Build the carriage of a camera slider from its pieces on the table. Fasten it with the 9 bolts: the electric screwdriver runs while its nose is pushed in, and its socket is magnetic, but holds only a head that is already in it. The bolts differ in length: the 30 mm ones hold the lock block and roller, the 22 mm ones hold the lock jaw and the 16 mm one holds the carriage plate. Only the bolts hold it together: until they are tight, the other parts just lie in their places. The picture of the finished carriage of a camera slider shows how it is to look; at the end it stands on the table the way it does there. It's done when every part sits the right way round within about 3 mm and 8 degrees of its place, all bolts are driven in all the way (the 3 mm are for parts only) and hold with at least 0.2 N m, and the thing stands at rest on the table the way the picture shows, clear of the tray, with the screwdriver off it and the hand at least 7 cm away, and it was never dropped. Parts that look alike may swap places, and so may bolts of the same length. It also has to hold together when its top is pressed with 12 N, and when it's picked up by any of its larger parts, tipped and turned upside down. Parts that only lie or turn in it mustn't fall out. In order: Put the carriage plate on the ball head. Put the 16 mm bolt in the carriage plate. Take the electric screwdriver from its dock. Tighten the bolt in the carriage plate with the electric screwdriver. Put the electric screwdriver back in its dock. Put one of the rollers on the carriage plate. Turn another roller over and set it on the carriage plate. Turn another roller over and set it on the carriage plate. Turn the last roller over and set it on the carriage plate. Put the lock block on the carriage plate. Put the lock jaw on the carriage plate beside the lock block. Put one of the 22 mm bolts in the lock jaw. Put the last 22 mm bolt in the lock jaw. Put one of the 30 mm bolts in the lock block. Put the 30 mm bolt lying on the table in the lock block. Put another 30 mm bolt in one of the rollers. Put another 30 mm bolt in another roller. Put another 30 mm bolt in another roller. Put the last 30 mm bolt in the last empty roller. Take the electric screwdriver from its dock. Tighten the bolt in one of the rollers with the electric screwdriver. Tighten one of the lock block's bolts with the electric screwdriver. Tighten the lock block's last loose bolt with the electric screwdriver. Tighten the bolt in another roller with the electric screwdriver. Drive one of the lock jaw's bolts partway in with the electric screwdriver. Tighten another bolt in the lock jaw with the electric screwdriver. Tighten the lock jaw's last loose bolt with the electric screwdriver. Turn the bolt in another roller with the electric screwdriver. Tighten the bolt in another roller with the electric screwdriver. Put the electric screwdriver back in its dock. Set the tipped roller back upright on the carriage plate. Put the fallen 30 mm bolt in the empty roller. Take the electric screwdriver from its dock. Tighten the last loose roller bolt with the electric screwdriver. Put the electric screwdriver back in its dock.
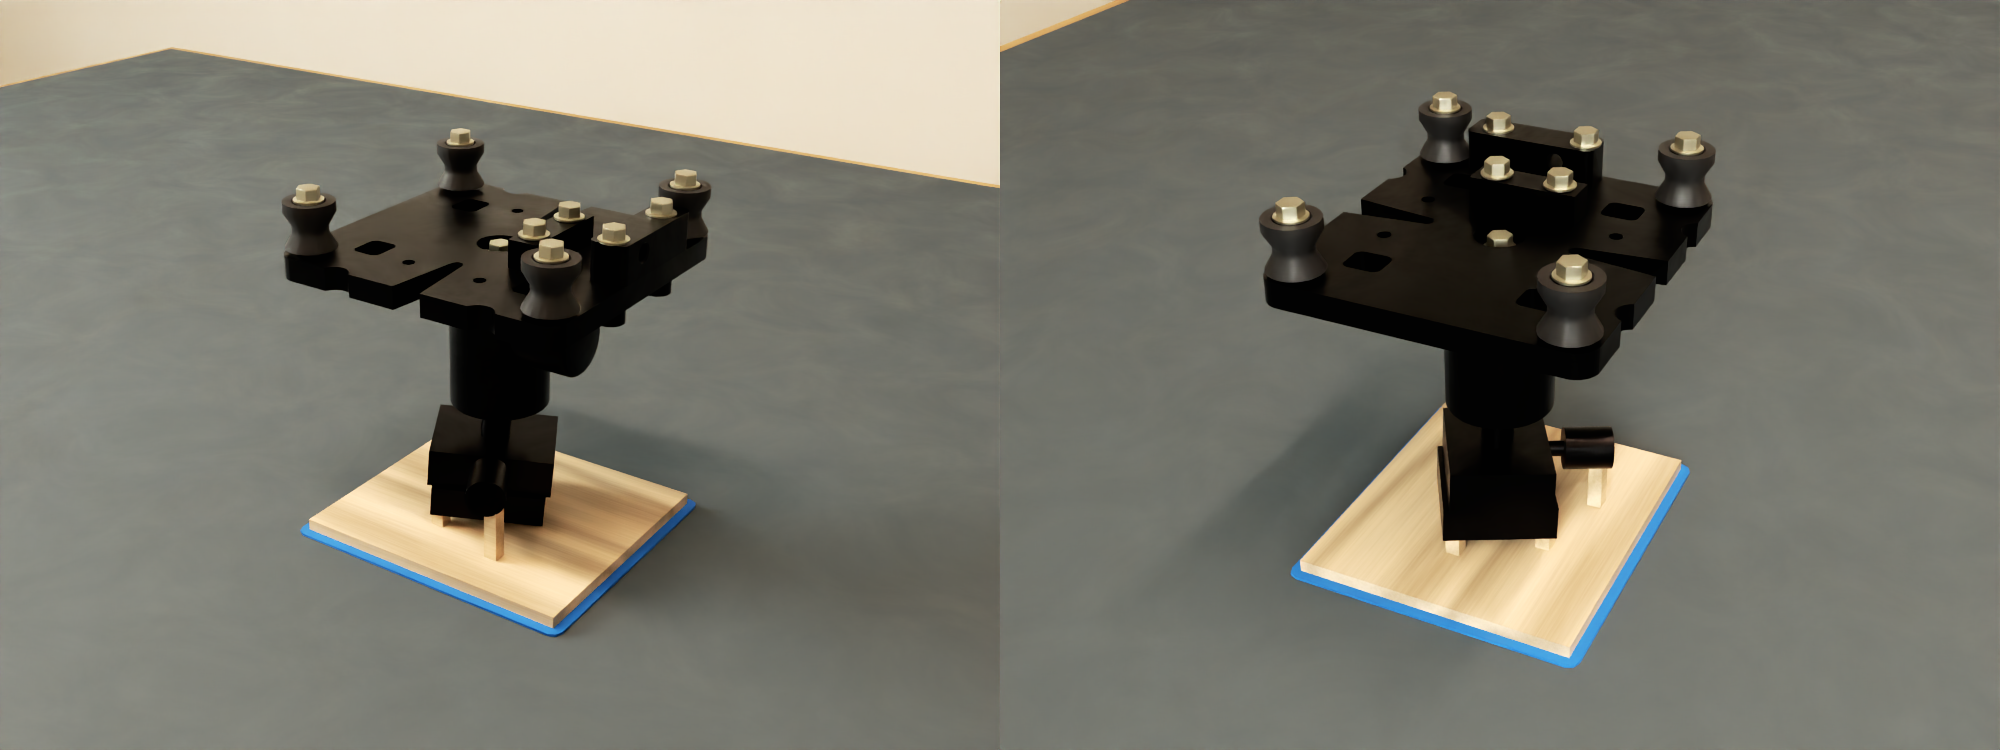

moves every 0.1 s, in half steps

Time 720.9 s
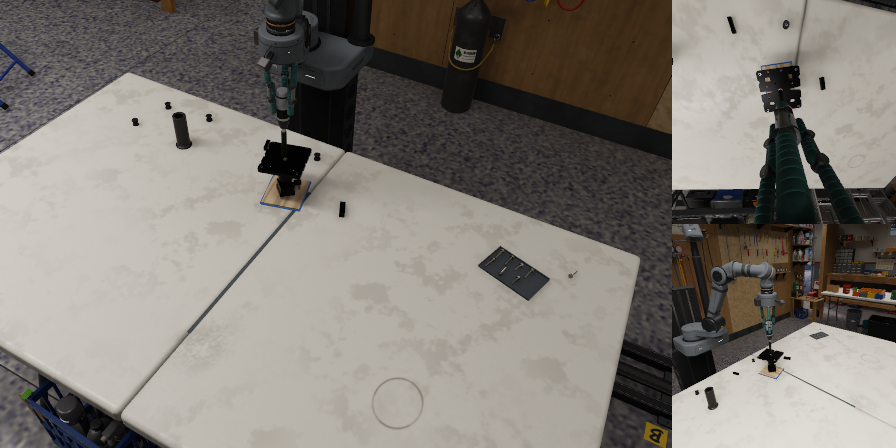C545 R472700555500600500593500538033e471630613

R454474528
R433484543
R420492552
R415496553
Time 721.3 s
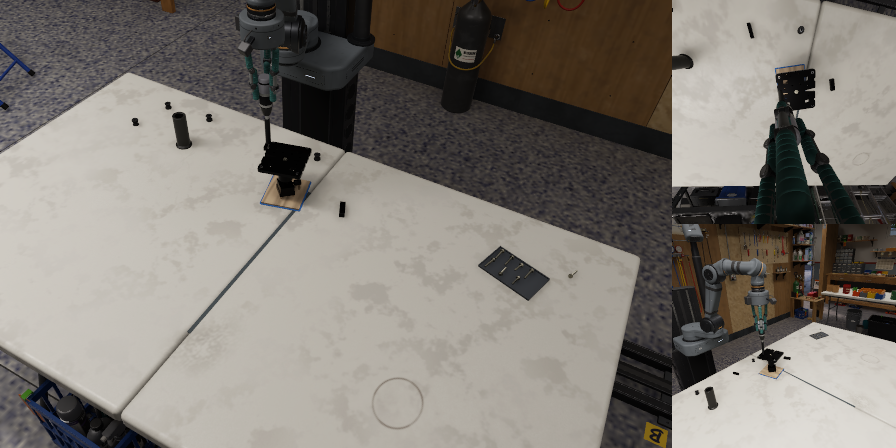C545 R459696563500600499592500538033e465627621

R416498551
R418498552
R417498554
R417500554
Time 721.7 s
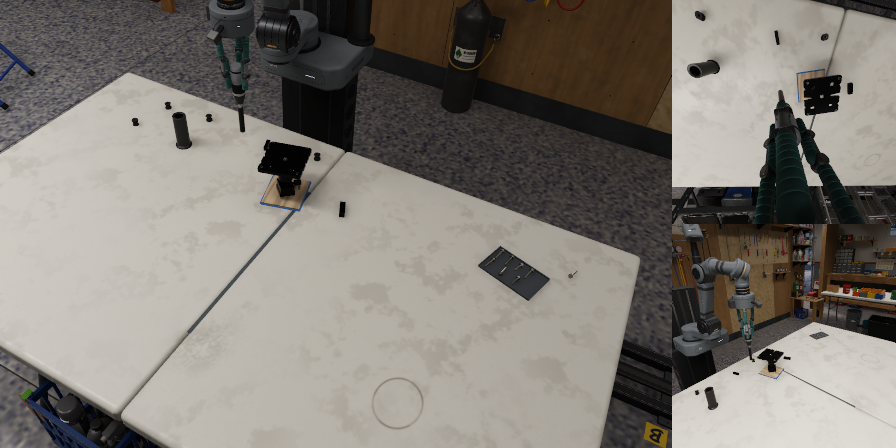C545 R440696574500600500592500538033e458626630

R417502554
R417502554501500503500
R417502554
R418504555
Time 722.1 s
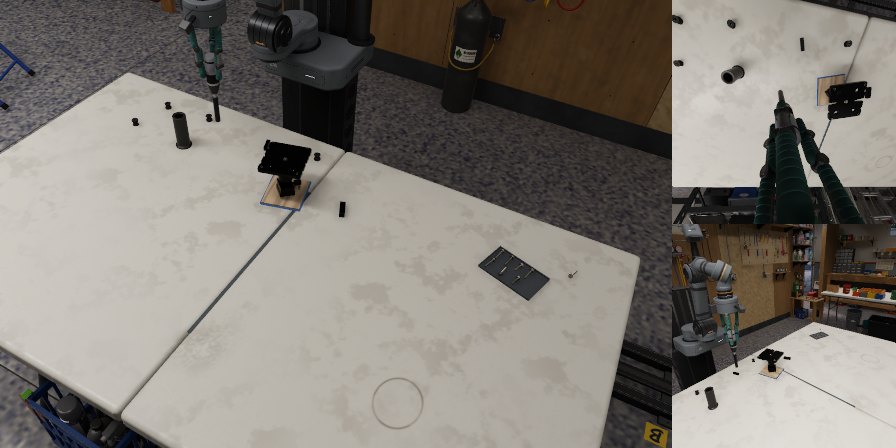C545 R422697586499600500592501538033e452625637

R418506552
R416506551
R417504549
R421504550
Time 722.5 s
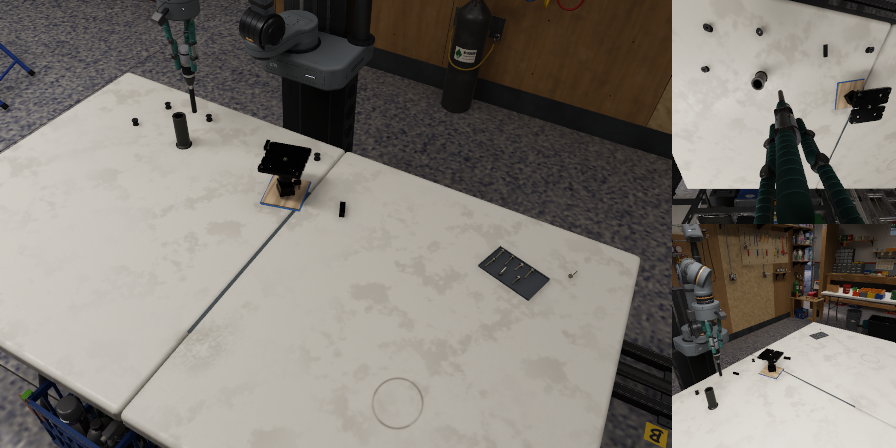C545 R404698597499600500592501538033e445625641

R431508546
R448518534
R468526520
R486530508
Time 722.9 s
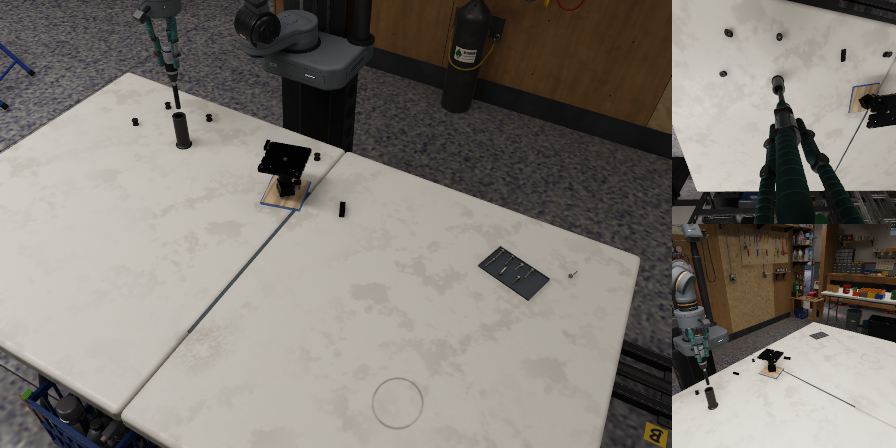C545 R393702605499600500592501538033e439626642

R497526501
R501514498
hold
hold
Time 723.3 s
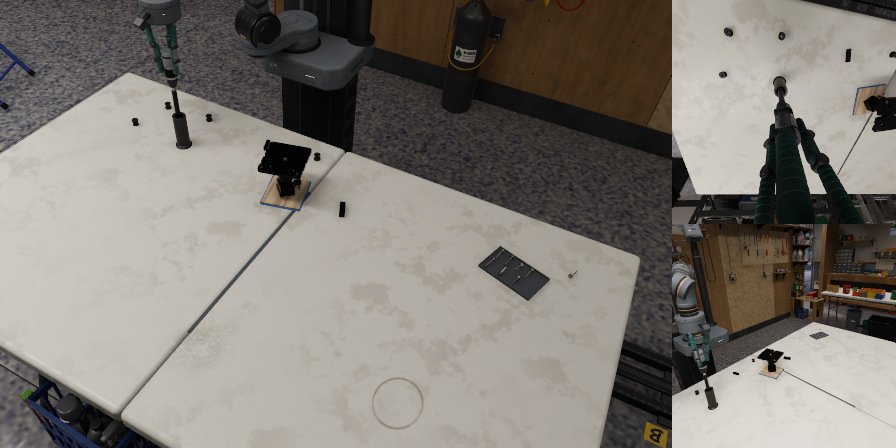C545 R392706605499600500592501538033e438626642

hold
hold
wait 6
R502506501
R502516501
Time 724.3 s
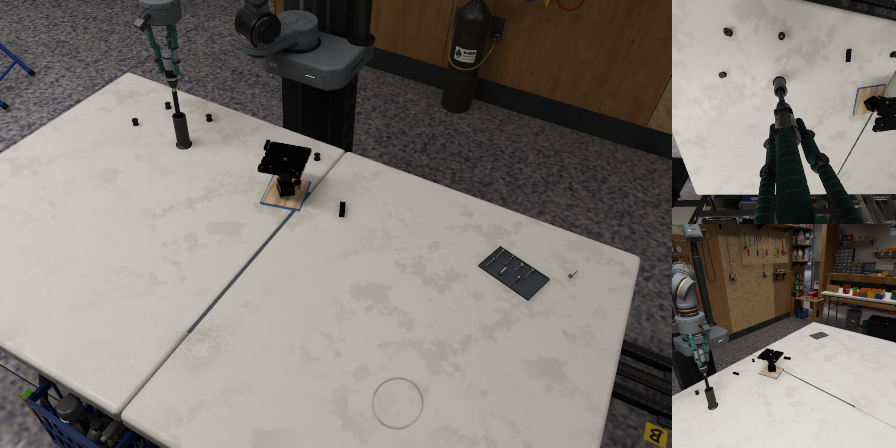C545 R392707605499600500592501538033e438626642

R501524498
R500528500
R500536500e488500500
R501546503498500499500
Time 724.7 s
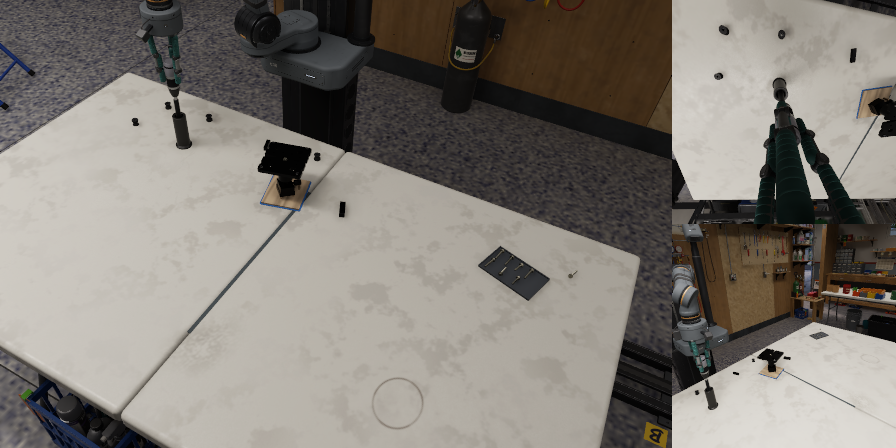C545 R392714605499600500592501538033e437626641

R501552503
R500552500
R501548498
R502542501
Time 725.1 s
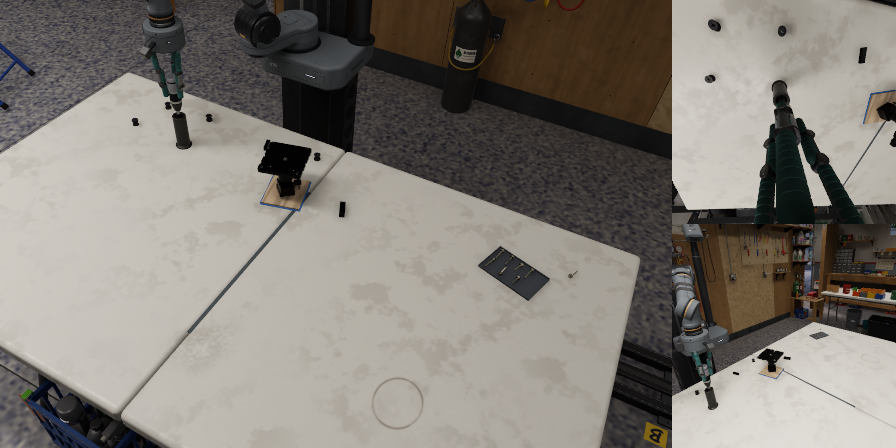C545 R392726605499600500592501538033e434627639

R501530503
R501518503
R500512500
R500512500
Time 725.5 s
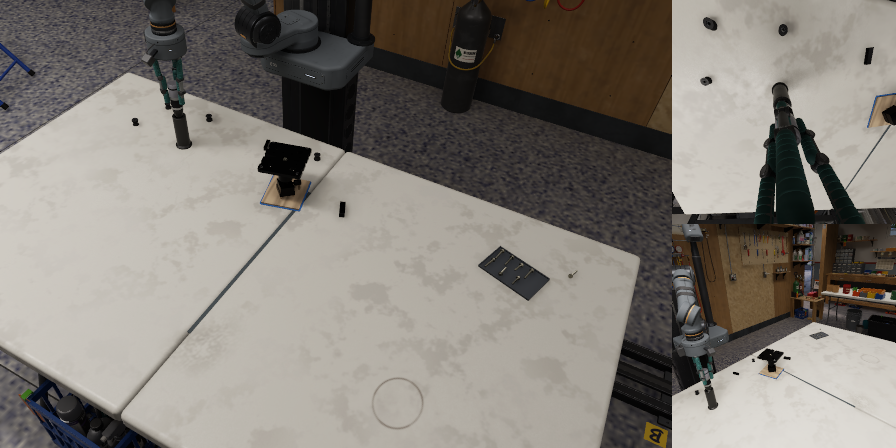C545 R392730605499600499592501538033e433627637

R500510500
R500510500
R500506500
hold
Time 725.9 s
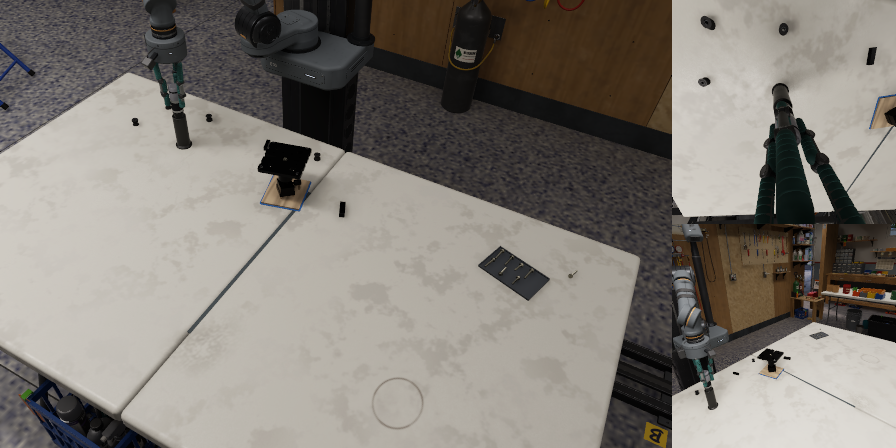C545 R392732605499600500592501538033e432628637

hold
hold
hold
R501500498500500500519
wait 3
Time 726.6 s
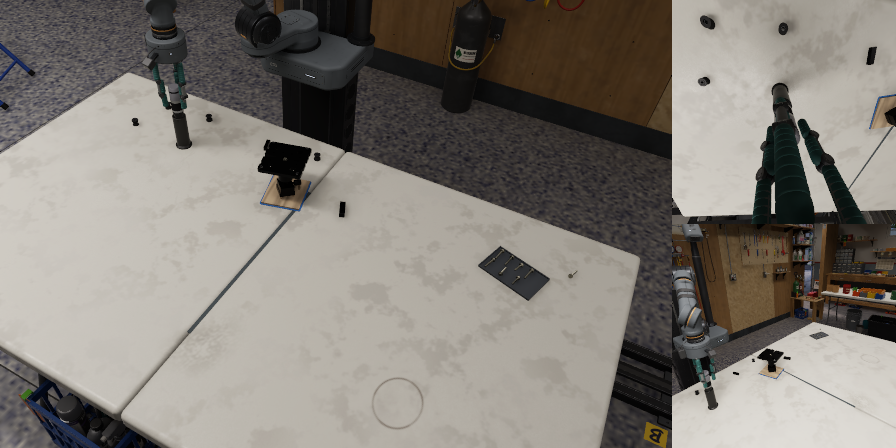C545 R392732605499600500592501538050e432628636

R499500502
hold
hold
hold
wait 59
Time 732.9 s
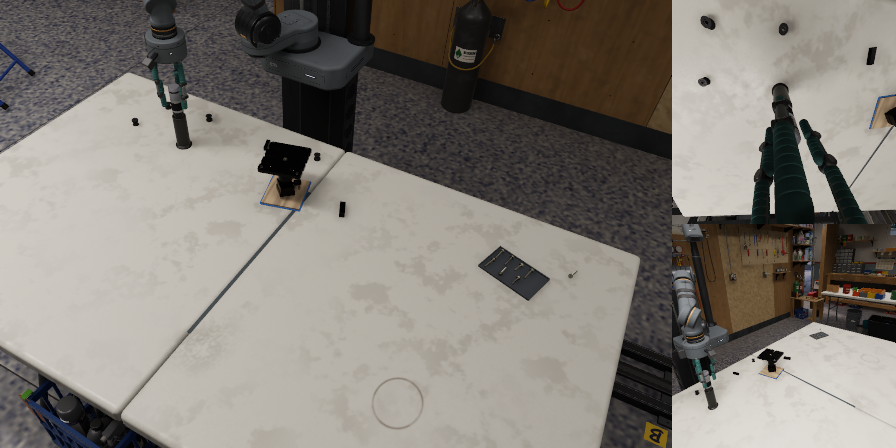C545 R392732605499600500592501538052e432628636

R500484500
R500462500
R500442500
R500432500
